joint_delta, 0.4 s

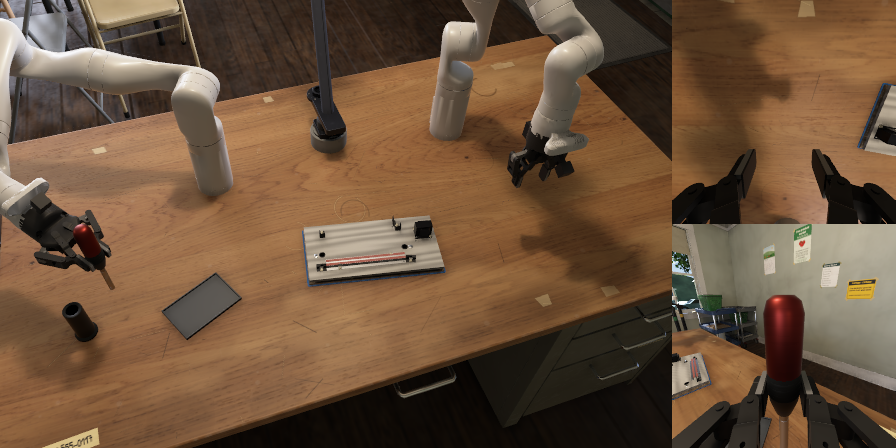R joints -115 79 -72 102 -15 54 110, 406 -588 241, 78 62 -10, 62 -78 0, 32. L joints 25 20 35 113 -15 51 18, 428 341 172, 0 0 -100, 0 -100 0, 60. Camera 1155 -357 1109, -60 20 -77, 31 95 0

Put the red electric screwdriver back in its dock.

R485519511418501529497468 L501500501500501500499500
